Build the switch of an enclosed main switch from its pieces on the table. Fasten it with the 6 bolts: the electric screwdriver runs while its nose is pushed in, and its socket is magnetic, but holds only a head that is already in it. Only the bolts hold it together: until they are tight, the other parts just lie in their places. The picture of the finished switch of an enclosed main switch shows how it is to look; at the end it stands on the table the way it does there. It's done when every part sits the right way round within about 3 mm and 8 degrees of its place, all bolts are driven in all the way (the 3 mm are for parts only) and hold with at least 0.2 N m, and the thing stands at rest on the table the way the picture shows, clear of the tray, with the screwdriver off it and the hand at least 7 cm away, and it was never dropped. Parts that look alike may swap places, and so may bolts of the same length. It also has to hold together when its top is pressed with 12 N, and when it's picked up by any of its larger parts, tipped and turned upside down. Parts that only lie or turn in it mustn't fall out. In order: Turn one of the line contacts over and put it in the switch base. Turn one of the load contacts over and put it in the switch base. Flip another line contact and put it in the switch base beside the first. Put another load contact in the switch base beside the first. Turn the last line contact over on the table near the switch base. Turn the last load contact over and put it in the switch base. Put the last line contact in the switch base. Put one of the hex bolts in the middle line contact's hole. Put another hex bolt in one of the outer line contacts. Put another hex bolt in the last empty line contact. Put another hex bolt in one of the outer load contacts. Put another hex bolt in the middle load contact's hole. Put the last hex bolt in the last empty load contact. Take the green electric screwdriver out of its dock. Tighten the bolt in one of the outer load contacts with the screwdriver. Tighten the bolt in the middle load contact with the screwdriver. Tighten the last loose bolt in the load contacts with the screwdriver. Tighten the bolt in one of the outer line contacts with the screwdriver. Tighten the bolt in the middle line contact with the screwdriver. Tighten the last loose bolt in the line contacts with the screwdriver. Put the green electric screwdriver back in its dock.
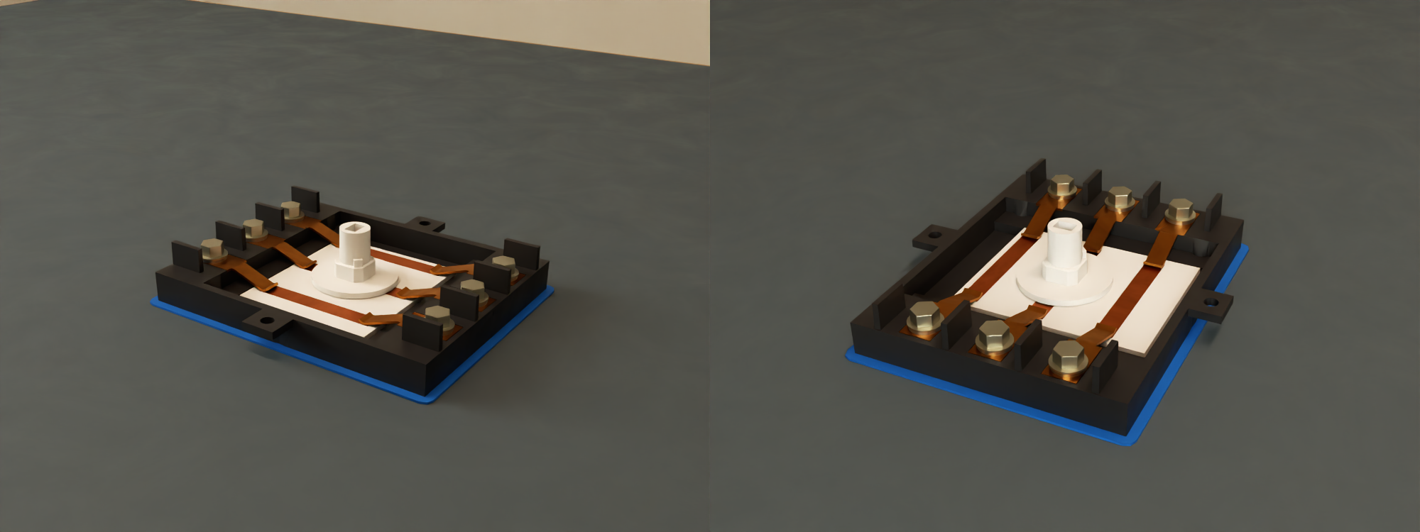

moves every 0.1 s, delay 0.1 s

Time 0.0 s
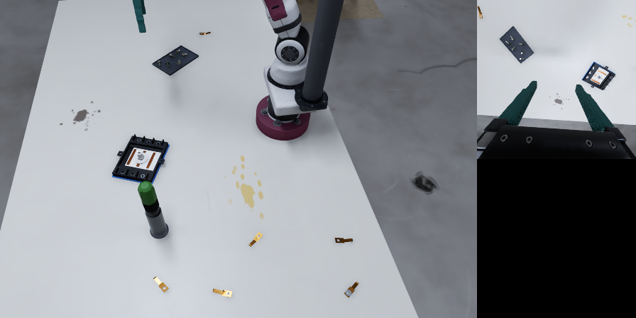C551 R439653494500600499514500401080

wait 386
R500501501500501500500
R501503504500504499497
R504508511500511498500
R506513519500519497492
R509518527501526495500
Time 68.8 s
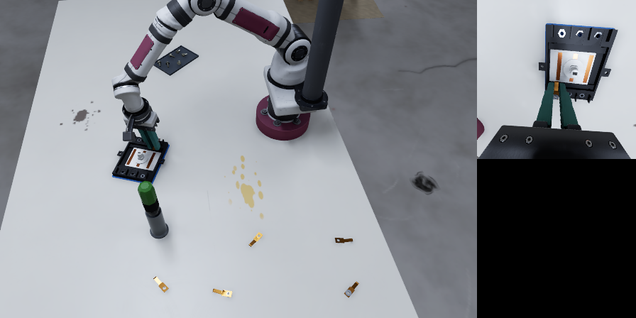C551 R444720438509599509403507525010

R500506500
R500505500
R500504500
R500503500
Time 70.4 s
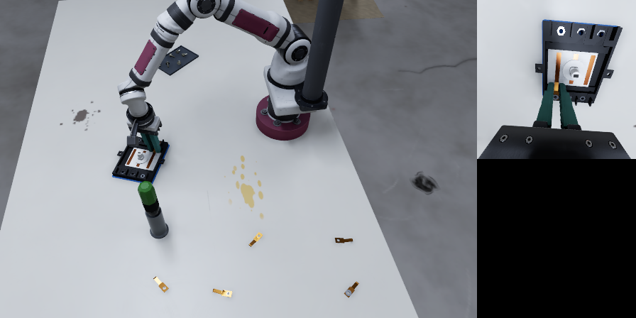C551 R444723438503599511403501524010

hold
R500500500500500500514
R499500500500500500507
hold
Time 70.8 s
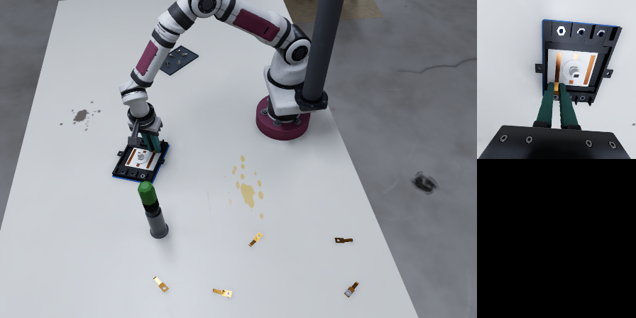C551 R444723438503599511403500525015

R500500500
hold
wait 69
R500499500
R500498500
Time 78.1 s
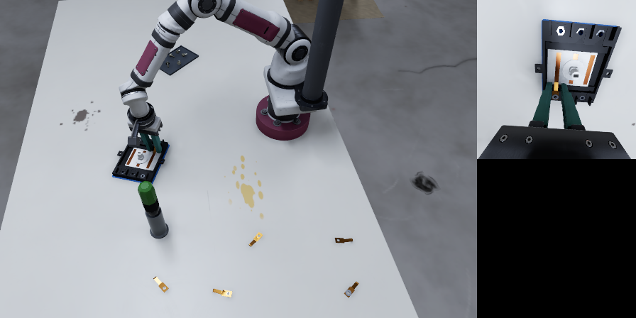C551 R444723438503599511403500525017

R500493500
R500487500500499500500
R503484497499495499500
R507483492498490498500
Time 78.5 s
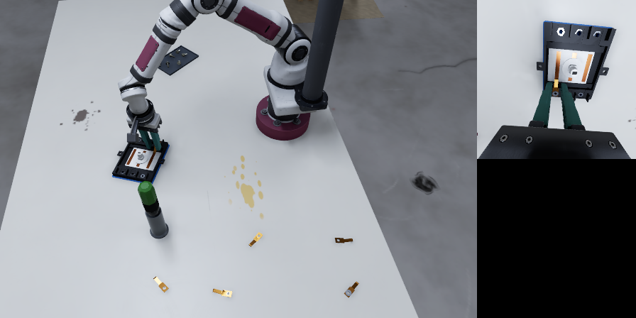C551 R444718438502599511402500521017

R513487485497482496500
R519492480497474494504
R522496477496470493500
R524497476495468493500
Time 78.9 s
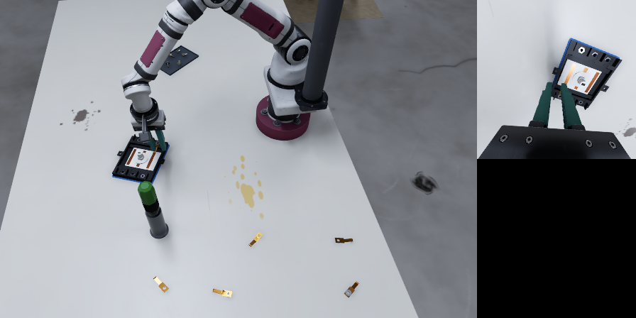C551 R451714430506600508401507487018

R525498476494467493500
R526498476493467494500
R527498477493467494500
R527498477493467494500
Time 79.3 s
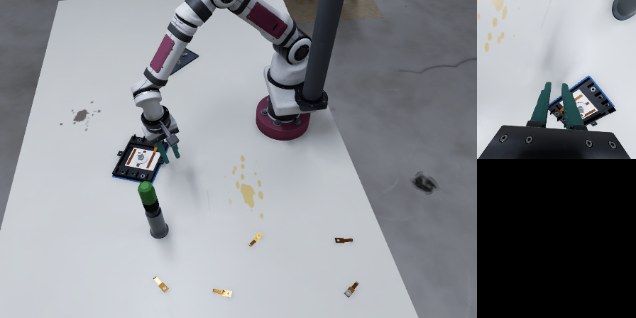C551 R461713421510599504416511447021

R527499477493467494500
R527499478492467494503
R528499478492467494500
R528500478492467495500
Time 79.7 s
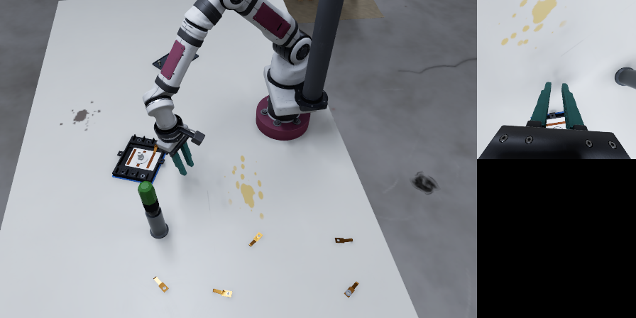C551 R474713410518598500458508410024

R528500479492467495496
R528499479491467495496
R529499479490467495500
R529500480490467495506
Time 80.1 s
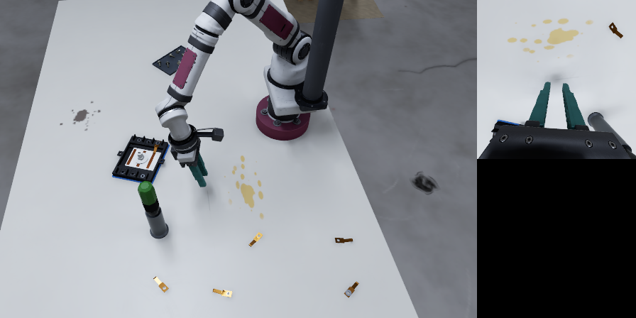C551 R486712400523597498506497400020

R530500481490467496500
R531500481490467496500
R530501482490468496500
R530501482489468496500
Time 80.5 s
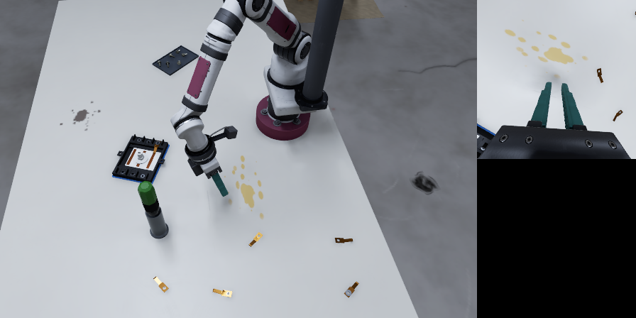C551 R497712393528596498546484413020

R531501482488468496500
R531501483488468496504
R531501483488468496500
R531501483488468496500
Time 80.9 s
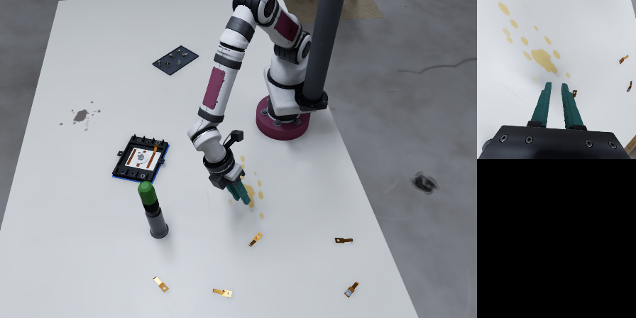C551 R512712384535594497582468452024

R532501483487468496500
R533501484487469496500
R533501485486469496500
R532502486486469495500
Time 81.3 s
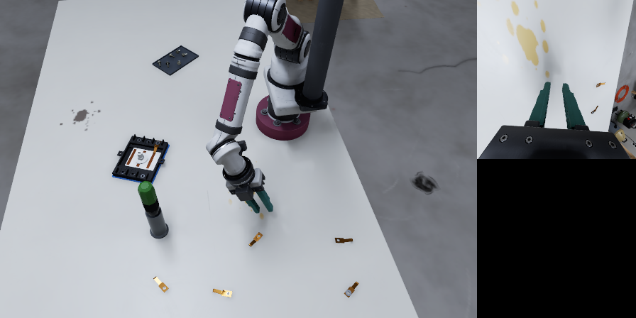C551 R525713378539592498592461494024

R532502487486469496503
R533502487485469496500
R533501487484470496500
R532502488484470496500
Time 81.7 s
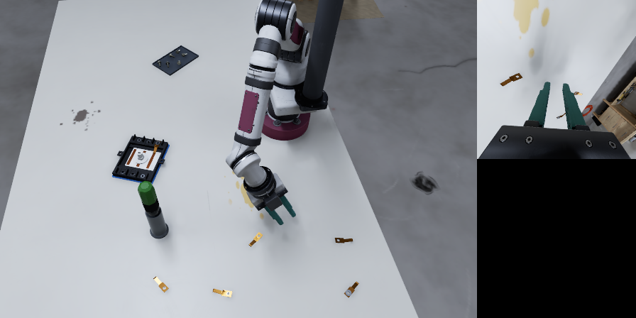C551 R539713373545589498581460544027

R533502489484470496496
R533502490484470495500
R533502490483471495500
R534503490482471495500
